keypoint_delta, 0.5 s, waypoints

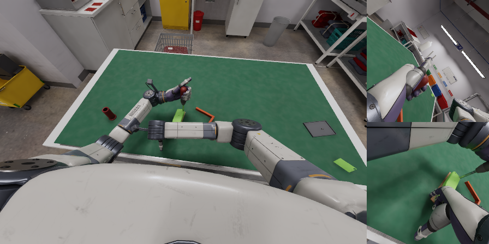R -106 631 252, -4 96 -27, 12 27 95, 72, tips 15 -12 123, 15 105 124, 6 44 74, -10 40 66, -21 39 60. L 42 447 405, 78 -19 -60, -61 3 -80, 0, tips 64 -97 79, 21 -36 82, 5 -30 72, -11 -29 67, -29 -44 76. Base. Head 9 60. Camera 659, 0 87 50, 100 0 0

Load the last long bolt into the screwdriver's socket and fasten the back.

R500500501501501503499499495t500500500i501500500m500500500r500500500l500500500 L500505501500498500500498500t500501501i500499493m500497494r500499496l500500498 B500500500 E499500
